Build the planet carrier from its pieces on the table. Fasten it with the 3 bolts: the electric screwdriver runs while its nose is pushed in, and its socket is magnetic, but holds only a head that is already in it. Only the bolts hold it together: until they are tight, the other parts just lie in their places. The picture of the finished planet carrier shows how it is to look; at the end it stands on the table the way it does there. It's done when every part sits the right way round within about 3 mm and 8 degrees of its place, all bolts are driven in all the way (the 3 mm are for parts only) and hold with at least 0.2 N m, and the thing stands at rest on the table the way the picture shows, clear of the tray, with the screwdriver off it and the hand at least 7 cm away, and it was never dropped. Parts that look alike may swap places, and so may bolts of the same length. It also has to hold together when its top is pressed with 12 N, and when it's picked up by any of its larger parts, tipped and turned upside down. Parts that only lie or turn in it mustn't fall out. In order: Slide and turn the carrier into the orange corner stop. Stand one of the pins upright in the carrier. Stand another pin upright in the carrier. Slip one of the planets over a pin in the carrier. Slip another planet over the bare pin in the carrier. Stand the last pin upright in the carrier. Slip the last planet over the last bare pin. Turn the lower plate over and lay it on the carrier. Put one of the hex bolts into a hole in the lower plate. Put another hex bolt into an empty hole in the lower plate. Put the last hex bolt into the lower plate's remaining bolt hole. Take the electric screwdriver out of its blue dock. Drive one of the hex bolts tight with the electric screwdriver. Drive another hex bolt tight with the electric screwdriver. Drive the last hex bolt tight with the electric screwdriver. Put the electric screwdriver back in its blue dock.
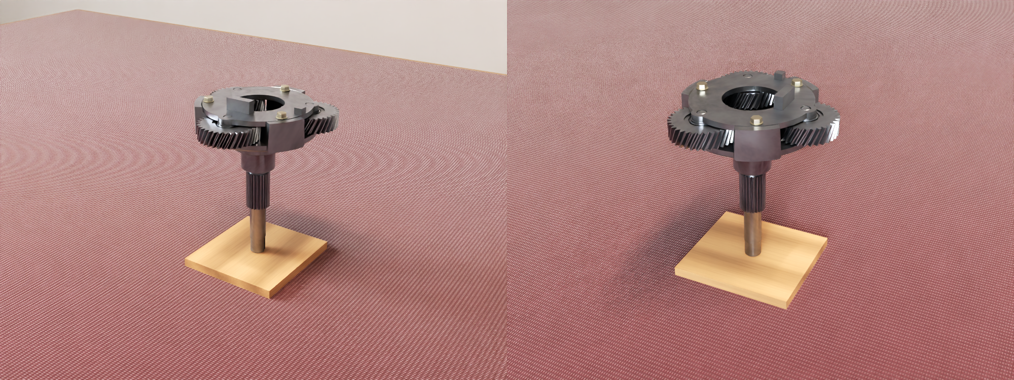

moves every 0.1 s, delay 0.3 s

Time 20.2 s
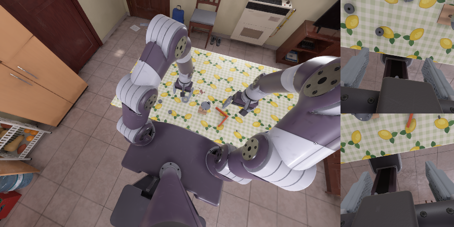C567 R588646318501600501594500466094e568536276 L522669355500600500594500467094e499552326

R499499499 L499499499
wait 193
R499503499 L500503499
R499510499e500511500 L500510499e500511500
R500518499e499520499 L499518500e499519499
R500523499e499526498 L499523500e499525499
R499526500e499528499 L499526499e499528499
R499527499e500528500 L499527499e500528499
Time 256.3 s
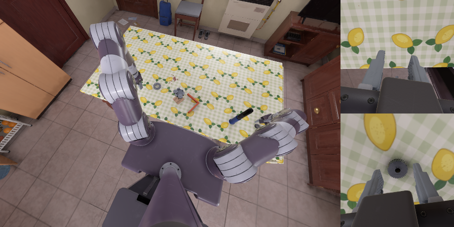C567 R673717315502600500532500405054e624617288 L442682379500600501585500447043e451565343

R499501499
R499500499
hold
R499499499500500500460
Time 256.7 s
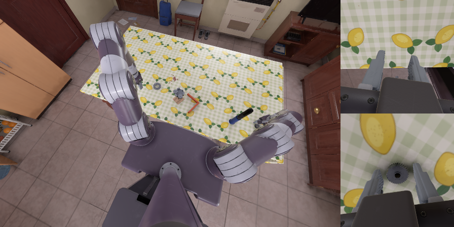C567 R673720315502600500532500405054e624619288 L442682379500600501585500447043e451565343

R499499499500500500460
R499499499500500500462
hold
hold
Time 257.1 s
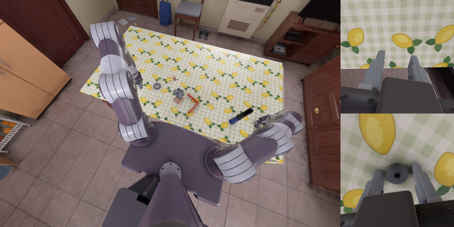C567 R673720315502600500532500405037e624619288 L442682379500600501585500447043e451565343

R500498500
R500496499
R499493499
R499491499
R499489499
R499487499
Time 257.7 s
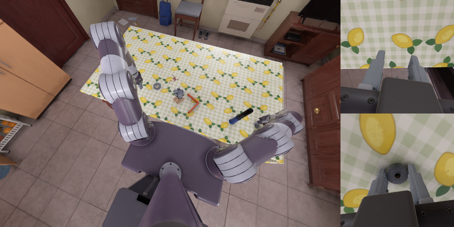C567 R673719315502600500532500405037e624618288 L442682379500600501585500447043e451565343

R499490499
hold
hold
hold
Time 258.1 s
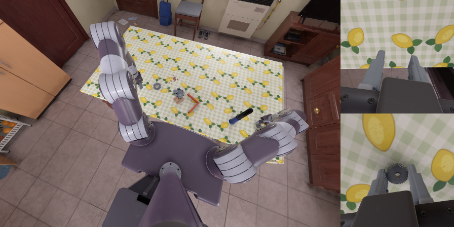C567 R673715315502600501532500405037e625613288 L442682379500600501585500447043e451565343

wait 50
R499497500
R499494500
R497489500500499500500
R494483501500498500500
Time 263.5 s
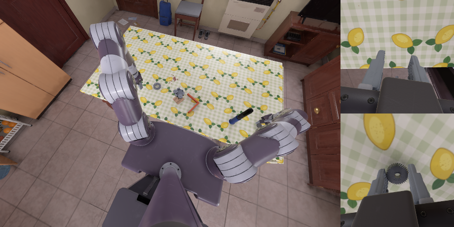C567 R673714315502600500532500405037e624613288 L442682379500600501585500447043e451565343

R491477503500496500500
R485469505500493500500
R480461508500491500500
R477455509500490501500
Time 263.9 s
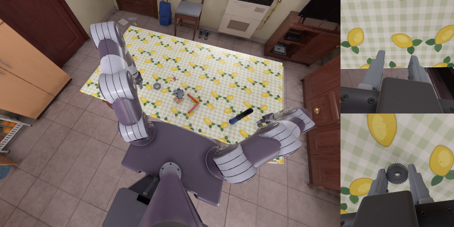C567 R671709315502600500534500406037e623605289 L442682379500600501585500447043e451565343

R476453509499488501500
R476452510499487501500
R476452510500486501500
R476452510500486501500
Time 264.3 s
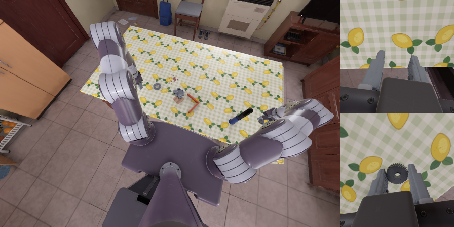C567 R663693319503600501547500412037e617586290 L442682379500600501585500447043e451565343

R476453509499486501500
R474455511499485501500
R471458513500484501500
R465464516500484501500
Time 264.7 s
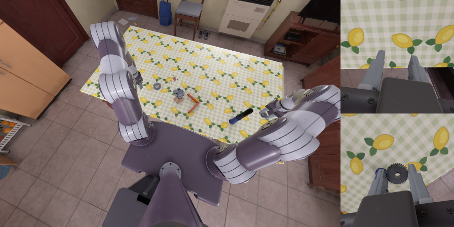C567 R653672324503600501564499423037e608569290 L442682379500600501585500447043e451565343

R459472517500484501500
R455482519500483501500
R452490521500483501500
R452495521500483501500
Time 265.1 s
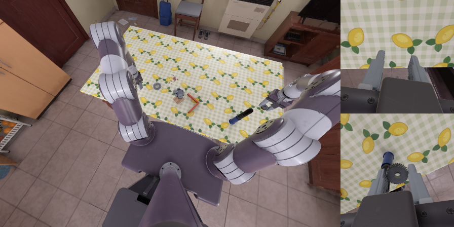C567 R640656330503600501580499440037e596557290 L442682379500600501585500447043e451565343

R451498521500483501500
R450500521500483501500
R451499522500483501500
R451499522500482501500
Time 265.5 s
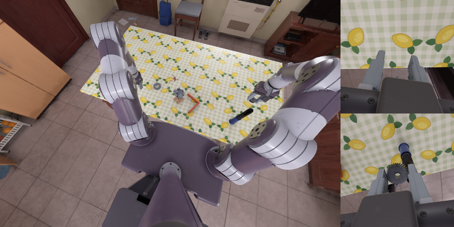C567 R619652339502600502593499462037e585553293 L442682379500600501585500447043e451565343

R452499521500482501500
R451500520500483501500
R451500521501483501500
R452500521501483501500
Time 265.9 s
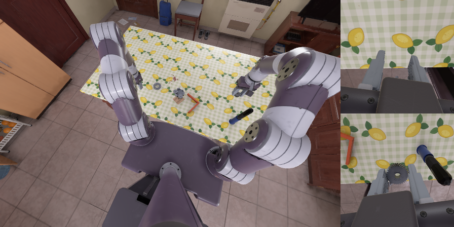C567 R598653348502600501599499487037e575552297 L442682379500600501585500447043e451565343

R452499521500484501500
R452501521500484501500
R451505522501484501500
R452510521501485501500
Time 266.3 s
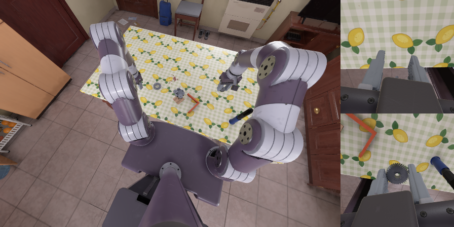C567 R577653357501600502599499512037e565554302 L442682379500600501585500447043e452565343

R454516520501485501500
R458524518501485501500
R461530517501486501500
R463534516501487501500
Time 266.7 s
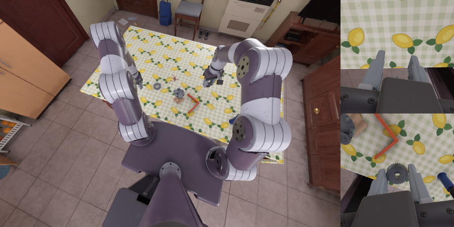C567 R556656366500600501594499534037e555560309 L442682379500600501585500447043e452565343

R465535514501487500500
R466536514501488501500
R468535514501489502500
R475531511502492501500
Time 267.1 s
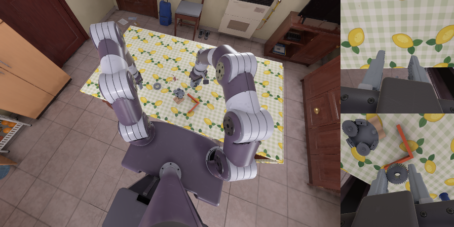C567 R539669373500600501585500553037e547573317 L442682379500600501585500447043e452565343

R484526507502495501500
R492520502501497501500
R498513500
R500506499
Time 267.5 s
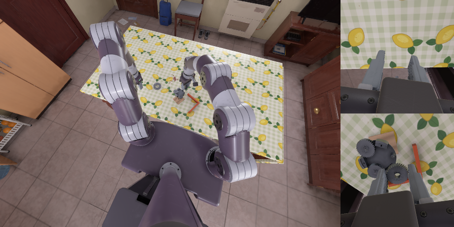C567 R527684379499600502577500564037e541587322 L442682379500600501585500447043e452565343

hold
hold
hold
hold
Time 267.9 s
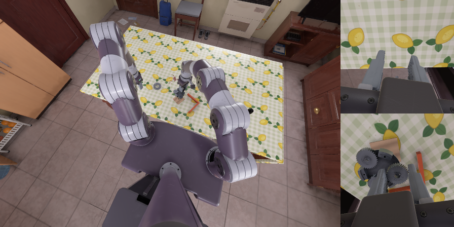C567 R526689379498600502575500566037e540590323 L442682379500600501585500447043e452565343

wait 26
R501501499
R501504499
R501506498
R500505498
R500503499
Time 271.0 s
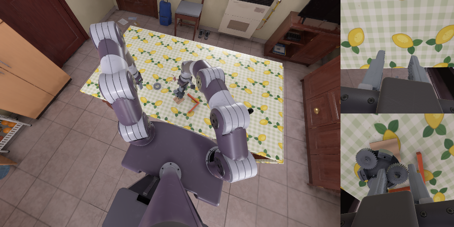C567 R526690379498600502575500566037e540591323 L442682379500600501585500447043e452565343

hold
hold
hold
hold
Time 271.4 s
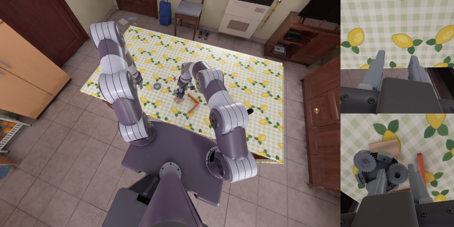C567 R526692379498600502575500566037e540593324 L442682379500600501585500447043e452565343

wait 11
R500500498
R500501499
R501501499
R501501499
hold
hold
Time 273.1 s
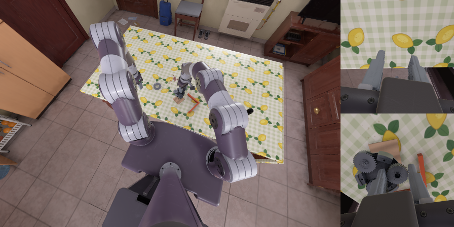C567 R526693379498600502575500566037e540593324 L442682379500600501585500447043e452565343

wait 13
R500501498
R500503498
R501503499
R501502499
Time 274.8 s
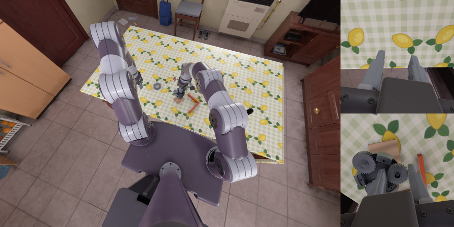C567 R526693379498600502575500566037e540594324 L442682379500600501585500447043e452565343

R500502498
R500503498
hold
hold
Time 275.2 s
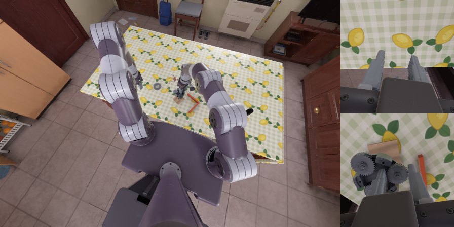C567 R526695379498600502575500566037e540595324 L442682379500600501585500447043e452565343

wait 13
R500502498
R500500498
R500500498500500500514
R500500498500500500505
hold
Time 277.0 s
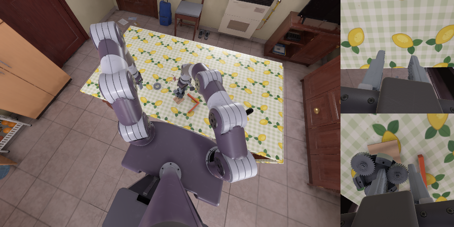C567 R526695379498600502575500566037e540595324 L442682379500600501585500447043e452565343

hold
hold
hold
hold
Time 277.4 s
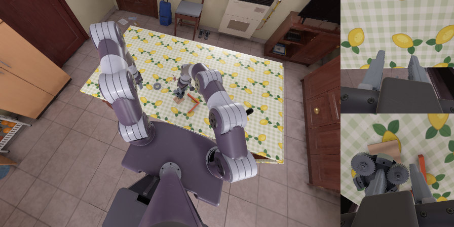C567 R526695379499600502575500566042e540595324 L442682379500600501585500447043e452565343

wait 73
R501497499
R501493499
R503488497
R508484493500501500500
R516481489500503500500
R527479482500506499500
